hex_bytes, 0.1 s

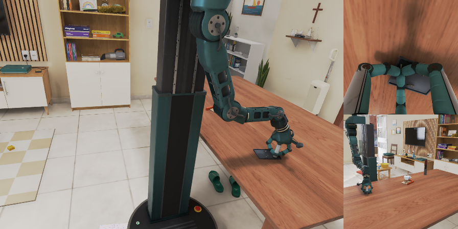R 573 626 896, 0 100 0, -100 0 4, 6, tips 0 -11 133, 10 6 134, -10 6 135. Base. Camera 627, 3 44 90, 100 -8 0

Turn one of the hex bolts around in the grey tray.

800800800800800800F00800800800800800800800800800800800800
